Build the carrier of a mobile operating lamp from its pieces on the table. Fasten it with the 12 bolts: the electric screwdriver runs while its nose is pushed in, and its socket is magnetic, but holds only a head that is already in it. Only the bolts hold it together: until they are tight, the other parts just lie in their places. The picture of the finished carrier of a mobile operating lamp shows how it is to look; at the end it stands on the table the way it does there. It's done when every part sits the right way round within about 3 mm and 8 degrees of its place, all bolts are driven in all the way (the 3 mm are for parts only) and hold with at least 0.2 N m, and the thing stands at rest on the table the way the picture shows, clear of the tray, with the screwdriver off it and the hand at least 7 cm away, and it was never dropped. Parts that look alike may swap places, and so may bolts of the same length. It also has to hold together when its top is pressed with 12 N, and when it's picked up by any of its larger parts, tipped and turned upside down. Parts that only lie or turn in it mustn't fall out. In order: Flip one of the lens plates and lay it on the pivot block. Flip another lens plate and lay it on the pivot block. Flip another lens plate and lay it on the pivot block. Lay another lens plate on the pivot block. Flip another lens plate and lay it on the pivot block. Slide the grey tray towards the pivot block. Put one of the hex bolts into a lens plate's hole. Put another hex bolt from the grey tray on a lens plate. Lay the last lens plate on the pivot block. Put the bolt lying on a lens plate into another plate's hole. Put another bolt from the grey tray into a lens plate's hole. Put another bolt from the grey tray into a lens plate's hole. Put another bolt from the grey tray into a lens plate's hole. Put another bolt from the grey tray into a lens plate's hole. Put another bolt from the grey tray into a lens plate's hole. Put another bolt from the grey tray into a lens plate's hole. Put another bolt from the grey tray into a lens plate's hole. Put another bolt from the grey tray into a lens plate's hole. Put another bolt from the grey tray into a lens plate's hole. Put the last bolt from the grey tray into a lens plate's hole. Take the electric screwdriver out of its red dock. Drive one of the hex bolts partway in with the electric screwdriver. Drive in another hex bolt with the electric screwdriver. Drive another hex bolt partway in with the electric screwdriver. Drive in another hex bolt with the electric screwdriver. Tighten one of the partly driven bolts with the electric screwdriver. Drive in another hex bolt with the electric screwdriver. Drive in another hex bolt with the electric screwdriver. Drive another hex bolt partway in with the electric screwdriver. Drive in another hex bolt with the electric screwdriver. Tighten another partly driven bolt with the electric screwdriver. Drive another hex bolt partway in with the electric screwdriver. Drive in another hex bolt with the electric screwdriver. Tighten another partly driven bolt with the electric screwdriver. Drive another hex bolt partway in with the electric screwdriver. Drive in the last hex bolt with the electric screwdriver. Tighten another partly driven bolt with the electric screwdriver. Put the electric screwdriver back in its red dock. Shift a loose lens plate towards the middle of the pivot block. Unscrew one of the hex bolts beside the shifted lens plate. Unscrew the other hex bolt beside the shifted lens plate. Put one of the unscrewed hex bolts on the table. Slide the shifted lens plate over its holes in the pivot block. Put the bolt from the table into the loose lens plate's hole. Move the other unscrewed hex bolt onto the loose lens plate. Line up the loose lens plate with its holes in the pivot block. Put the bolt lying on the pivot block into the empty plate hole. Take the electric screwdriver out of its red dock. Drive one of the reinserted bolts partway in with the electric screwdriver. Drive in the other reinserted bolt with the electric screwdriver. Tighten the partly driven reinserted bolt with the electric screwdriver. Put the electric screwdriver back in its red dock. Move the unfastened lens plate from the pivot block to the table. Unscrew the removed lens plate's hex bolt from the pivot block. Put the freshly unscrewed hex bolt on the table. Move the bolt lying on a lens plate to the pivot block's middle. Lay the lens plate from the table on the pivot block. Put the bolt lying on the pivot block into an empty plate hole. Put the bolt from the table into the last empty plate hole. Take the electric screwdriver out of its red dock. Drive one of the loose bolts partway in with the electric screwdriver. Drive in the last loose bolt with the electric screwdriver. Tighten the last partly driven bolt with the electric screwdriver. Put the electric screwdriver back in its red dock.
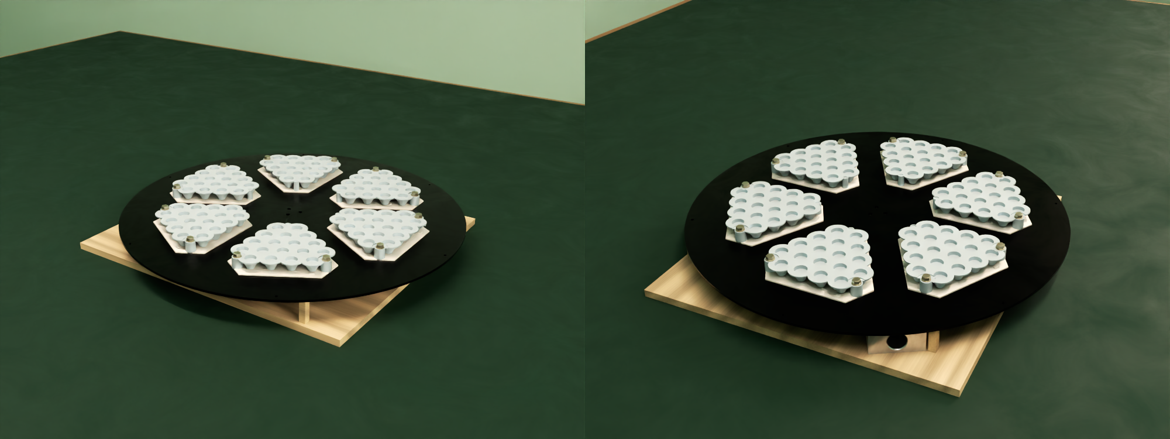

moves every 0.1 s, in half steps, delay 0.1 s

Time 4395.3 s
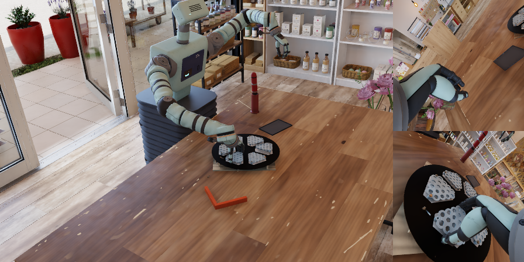C529 R525744625501600504557496582072t513498604i518585605m503581605e456685640 L606680766500600502433499574010t513473605i518449605m503450605e567647855

Rt500497500i500502499m500503500
Rt500495500i500502499m500505500
Ri500502499
Ri500502499m500502500
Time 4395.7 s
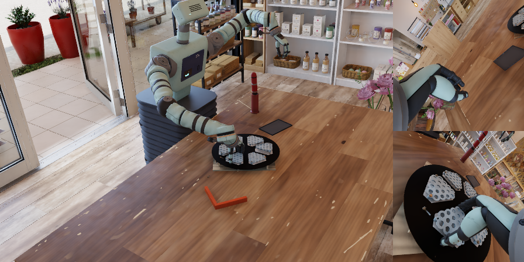C529 R525744625501600504557496582079t513494604i518585606m503585605e456685640 L606680766500600502433499574010t513473605i518449605m503450605e567647855

Ri500501500
hold
hold
hold
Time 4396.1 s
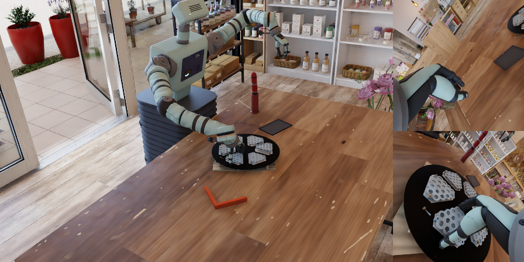C529 R525744625501600504557496582081t513492604i518586605m503586605e456685640 L606680766500600502433499574010t513473605i518449605m503450605e567647855

hold
Re506510503
R497496503
hold
R499496501
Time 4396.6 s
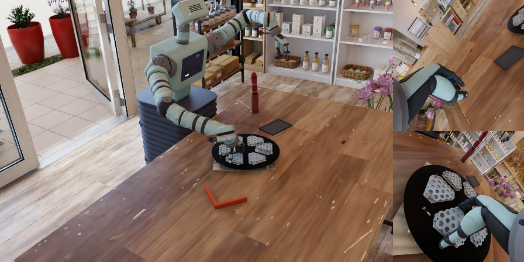C529 R525744625501600504557496582081t513492604i518586605m503586605e455686640 L606680766500600502433499574010t513473605i518449605m503450605e567647855

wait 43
Rt500499500i500501500m500501500
R497494503
R497492503i500501500
R499486501m500501500
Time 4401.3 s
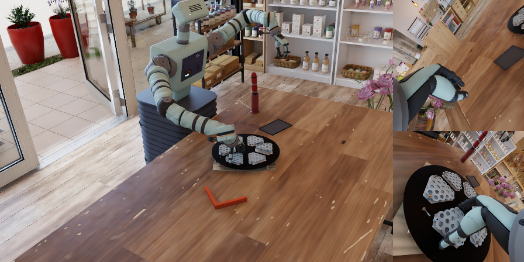C529 R525744625501600504557496582081t513491604i518586605m503587605e455686640 L606680766500600502433499574010t513473605i518449605m503450605e567647855

R499478501t500499500i500502499m500502500
R499468501t500498499i500503499m500503500
R499456501m500502500
R496456501500498500500
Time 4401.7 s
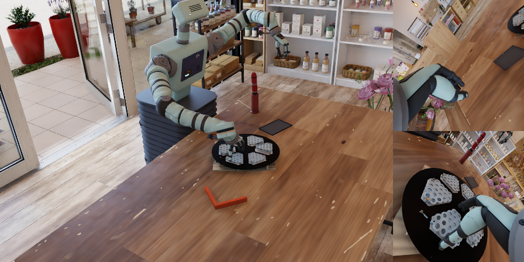C529 R525739625501600504557496582081t513490603i518589604m503589605e454683639 L606680766500600502433499574010t513473605i518449605m503450605e567647855

R496466501
R497480500
hold
R499496501
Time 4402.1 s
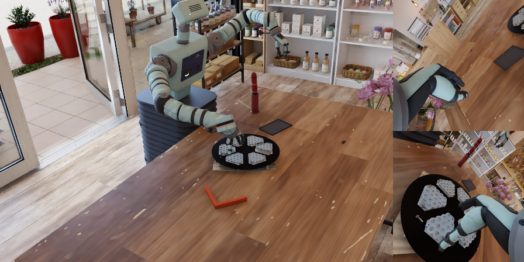C529 R525733625501600504556496583081t513489603i518590604m503589605e453681639 L605680766500600502433499574010t513473605i518449605m503450605e567647855

R499496501
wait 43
Ri499500500m500489500
Ri497500500m500467492
Ri496500500m501452473
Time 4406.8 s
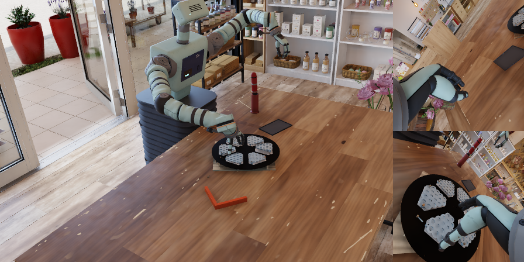C529 R525733625501600504556496583081t513489603i517590604m503583605e453681639 L606680766500600502433499574010t513473605i518449605m503450605e567647855

Ri496500500m502460461
Rm502479466
Rm501494481
hold
